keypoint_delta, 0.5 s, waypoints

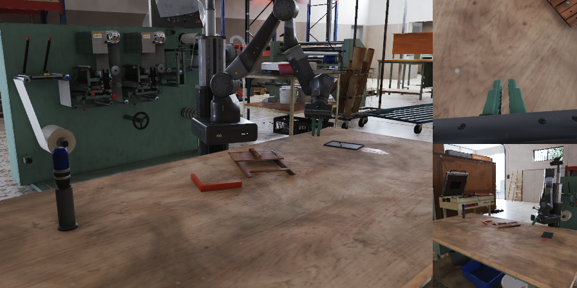R 408 340 1637, -19 86 -47, -94 -2 34, 10. Base. Camera 420, 0 23 97, 100 1 0

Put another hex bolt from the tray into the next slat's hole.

R584488507544534615540534597 B500500500
